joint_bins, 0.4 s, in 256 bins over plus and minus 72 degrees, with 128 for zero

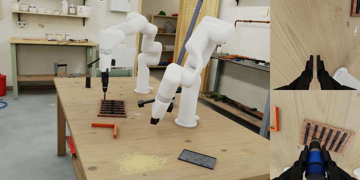R joints 76 28 -41 89 21 69 32, 486 74 210, 0 2 -100, -3 -100 -2, 31. L joints 22 -17 -60 152 8 53 -62, 327 450 94, 1 -44 -90, -35 -84 41, 8. Camera 873 1490 560, -37 -89 -27, -93 36 7

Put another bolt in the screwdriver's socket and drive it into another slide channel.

127 131 130 130 127 124 126 0 105 132 140 127 121 125 186 26
